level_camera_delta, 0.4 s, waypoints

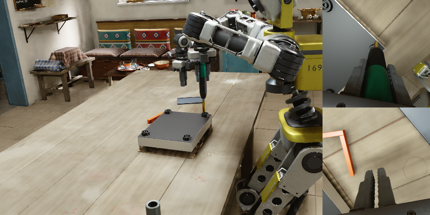R 73 495 1666, 0 100 0, 57 0 82, 7. L 146 416 1455, 0 100 -1, 99 0 14, 31. Base. Camera 647, -3 34 94, 100 7 0

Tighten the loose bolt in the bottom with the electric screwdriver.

R500500500500500500501 L499504500500501501469 B500500500
